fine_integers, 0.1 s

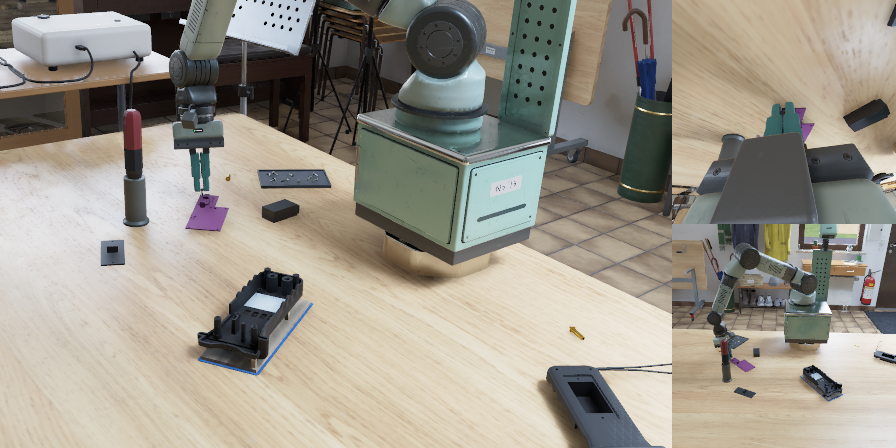R 234 -417 798, 7 23 -97, -88 47 5, 6. Camera 1019 914 1405, -59 -70 -40, -78 63 6
23364,-41677,79788,-15156,25361,2433,618

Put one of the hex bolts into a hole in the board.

23405,-41768,79888,-15156,25362,2434,45
